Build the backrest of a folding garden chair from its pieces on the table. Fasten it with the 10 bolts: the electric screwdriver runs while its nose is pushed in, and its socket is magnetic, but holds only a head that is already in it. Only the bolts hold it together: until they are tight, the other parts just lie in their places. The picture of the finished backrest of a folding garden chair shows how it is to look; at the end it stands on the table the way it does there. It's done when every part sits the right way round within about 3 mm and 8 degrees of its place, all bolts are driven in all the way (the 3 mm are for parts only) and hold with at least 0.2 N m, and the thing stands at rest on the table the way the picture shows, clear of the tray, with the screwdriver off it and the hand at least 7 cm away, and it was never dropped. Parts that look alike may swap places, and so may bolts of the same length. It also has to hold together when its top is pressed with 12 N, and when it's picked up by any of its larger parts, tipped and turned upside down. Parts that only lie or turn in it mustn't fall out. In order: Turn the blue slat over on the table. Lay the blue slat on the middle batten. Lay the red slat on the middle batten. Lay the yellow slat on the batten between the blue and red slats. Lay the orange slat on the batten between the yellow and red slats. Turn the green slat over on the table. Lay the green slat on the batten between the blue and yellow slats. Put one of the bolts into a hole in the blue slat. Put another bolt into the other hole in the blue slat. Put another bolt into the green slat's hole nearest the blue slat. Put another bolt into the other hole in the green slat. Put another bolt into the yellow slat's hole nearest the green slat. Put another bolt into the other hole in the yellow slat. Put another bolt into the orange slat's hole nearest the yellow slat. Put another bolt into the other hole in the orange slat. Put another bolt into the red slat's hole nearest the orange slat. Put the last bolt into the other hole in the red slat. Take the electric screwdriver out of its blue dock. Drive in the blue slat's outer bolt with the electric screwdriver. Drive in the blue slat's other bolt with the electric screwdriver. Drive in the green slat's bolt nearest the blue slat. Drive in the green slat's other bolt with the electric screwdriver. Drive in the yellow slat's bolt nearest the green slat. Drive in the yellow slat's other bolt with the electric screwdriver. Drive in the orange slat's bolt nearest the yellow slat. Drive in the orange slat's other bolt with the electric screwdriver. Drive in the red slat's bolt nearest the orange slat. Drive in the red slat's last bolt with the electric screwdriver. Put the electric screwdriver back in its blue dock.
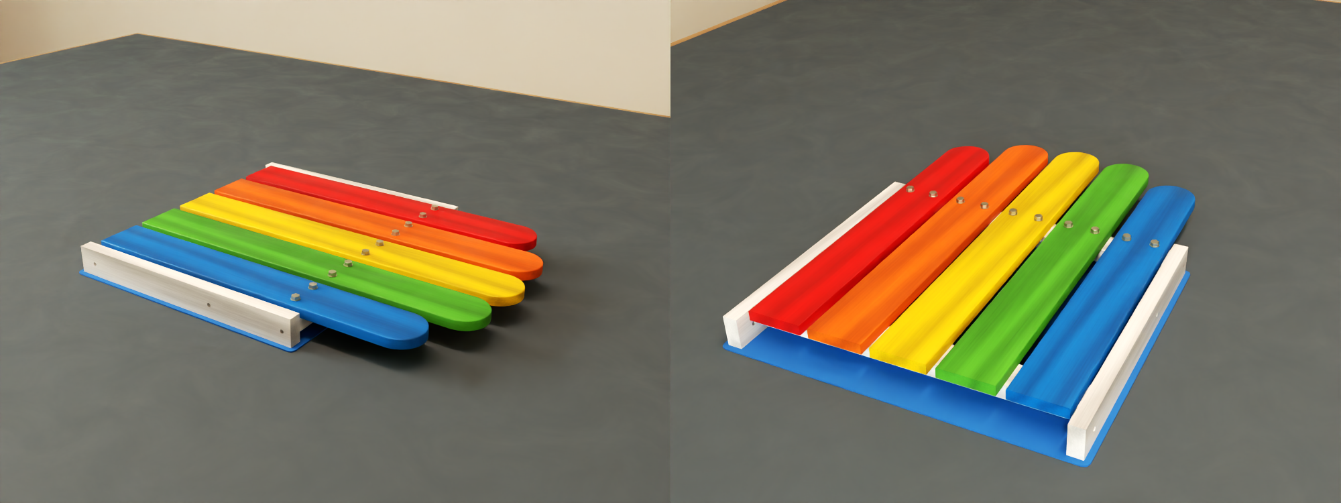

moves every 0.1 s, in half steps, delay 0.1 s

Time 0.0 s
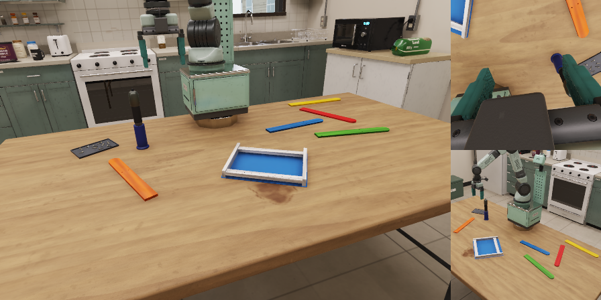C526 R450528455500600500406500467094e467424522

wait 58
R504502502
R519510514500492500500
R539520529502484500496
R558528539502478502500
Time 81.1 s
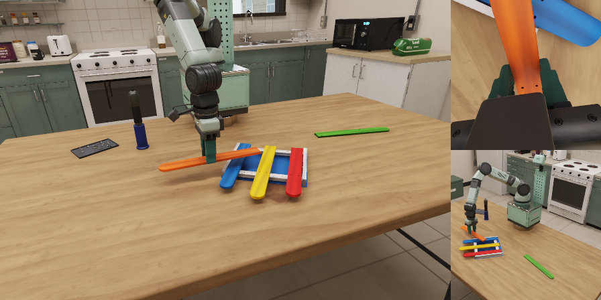C526 R486591428500600500541500409037e454470470

R564498494500466500500
R568498494500464500500
R566498494500464500500
R566498492500464500500
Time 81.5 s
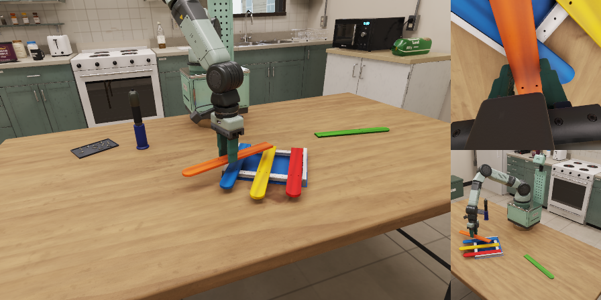C526 R498591427500600500562500421037e461473467

R566500492500466500500
R568502494498466500500
R564504496498466500500
R560506497500464500500
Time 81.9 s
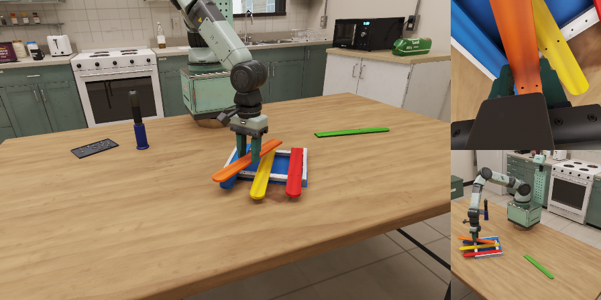C526 R513591426500600499580500441037e469477465

R564508498500464500500e527532488
R560510499500468500500
R552514499500472498500
R546520498500476498500
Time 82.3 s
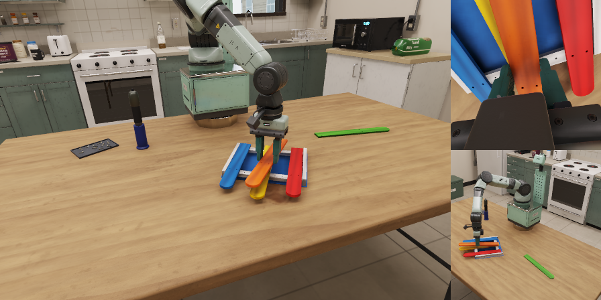C526 R526593425500600500593500464037e475484462

R532522497500484500500
R518522500500492500500
R506518499
R502514500500498500500
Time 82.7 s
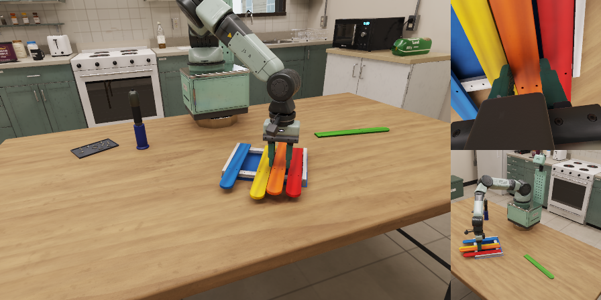C526 R532598425500600500596500473037e479489461

R500506500
R498502502
hold
hold
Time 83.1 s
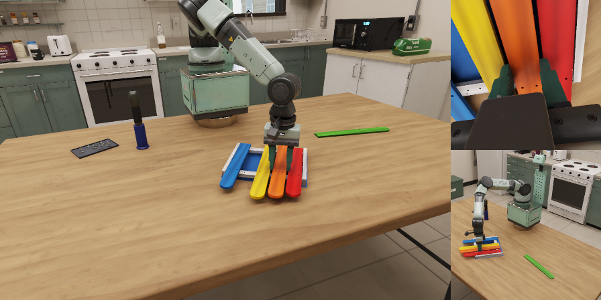C526 R532600425500600500597500474037e479490461

hold
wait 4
R502500498
R502502498
R500504500
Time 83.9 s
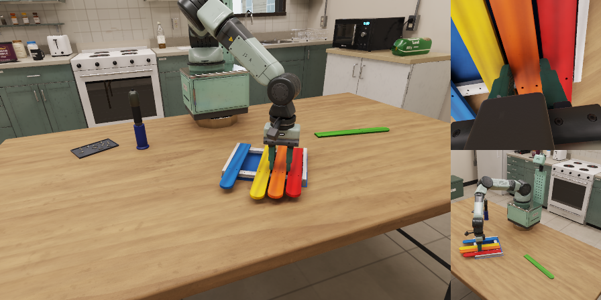C526 R532600425500600500597500474037e479490461

hold
R498500500500500500514
R500500500500500500509
R500500500
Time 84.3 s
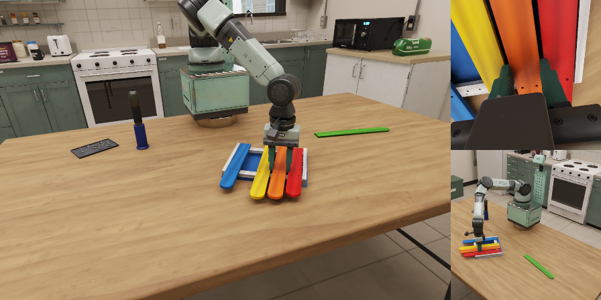C526 R532600425500600500597500474051e479490461

hold
hold
hold
R500496500
R498490500
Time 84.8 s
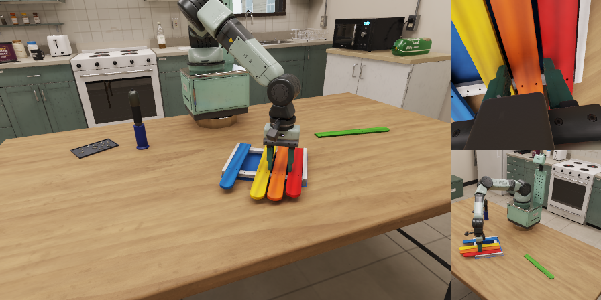C526 R532600425500600500597500474046e479490461

R498486498
R500486498
R502490500
hold
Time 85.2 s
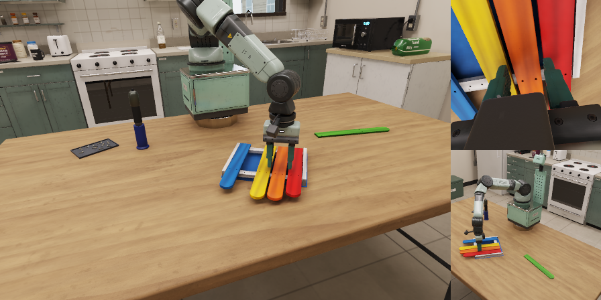C526 R532597425500600500597500474046e479488461

hold
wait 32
R500498500500500500504
R505490506500502500500
R513480513498506500507
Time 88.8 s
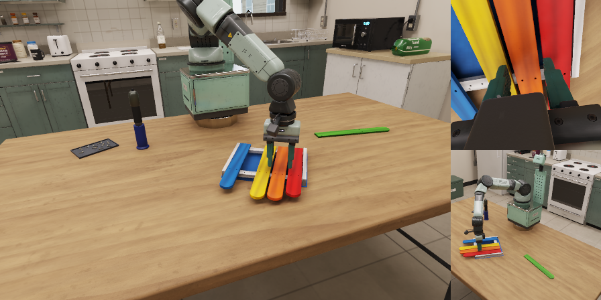C526 R532596425500600500596500474050e479487462

R528478526498510500500
R539480537498516502507
R553484552496522502500
R564486565496526500508
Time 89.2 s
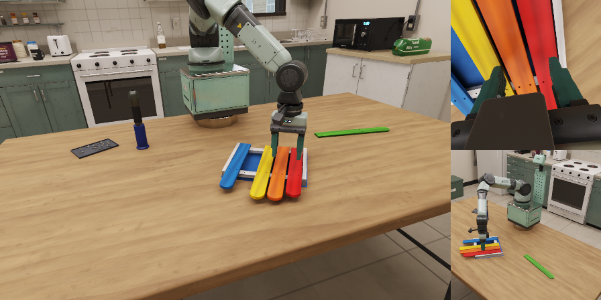C526 R541592433499600497593500462060e486481465

R570492568496526502500
R572498566496526502507
R576500566496528502500e573494526
R576500562496530502504
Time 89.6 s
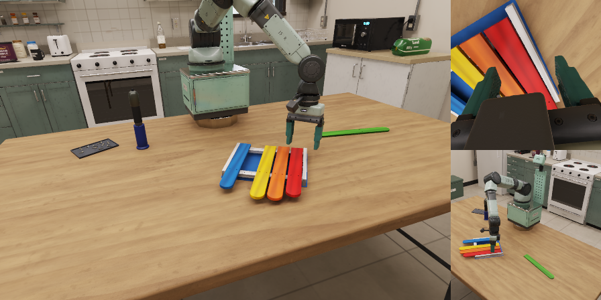C526 R557591448497600495583500444075e502476470

R576498562496528502500
R574494562496528504500
R572494564496528504500
R570494566496526504500
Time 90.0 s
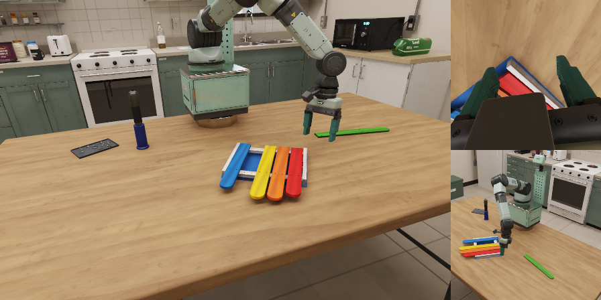C526 R573590462493599493568500427079e519476478

R570494566496526504500
R572496566496528502500
R576496566498528502500
R576492566498528504500e558528543
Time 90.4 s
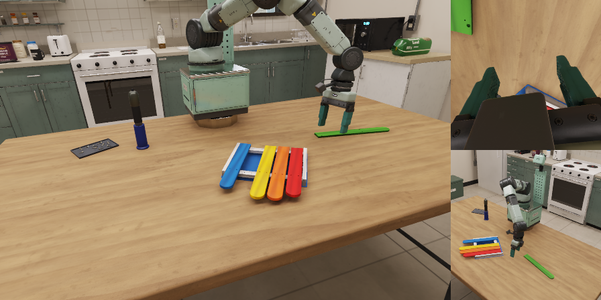C526 R591589479488599493549500413079e533479489

R572490564498528504500
R572492564498528504500
R572494566496528504500
R570494568498526504500
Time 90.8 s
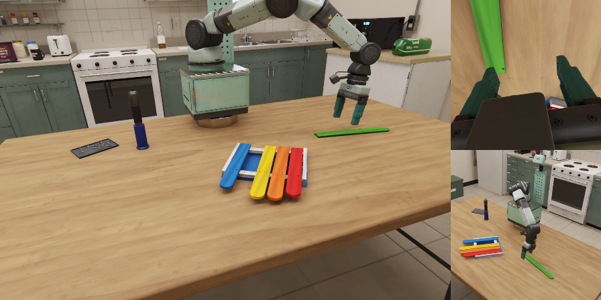C526 R605587491483598494531500405079e546486500

R566494564498524504500
R559496553498522504500
R542498538500516502500
R524498526500510500500
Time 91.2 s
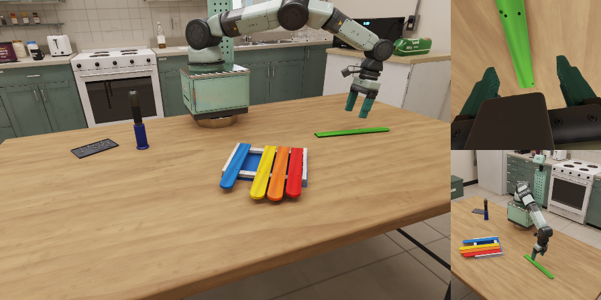C526 R618586503479598497515500401079e555496511

R511500513
hold
R502500500500500500500
R500500498
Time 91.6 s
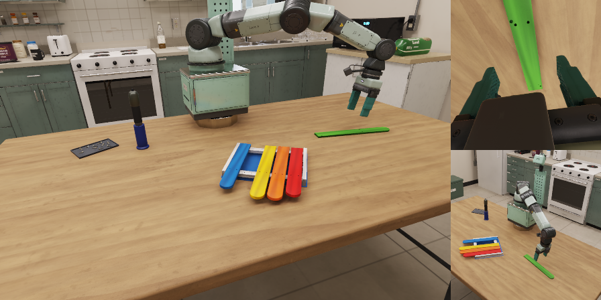C526 R619586505479598497514500401079e556497513

hold
hold
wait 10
R494502499500500500489
R475512494500500496500
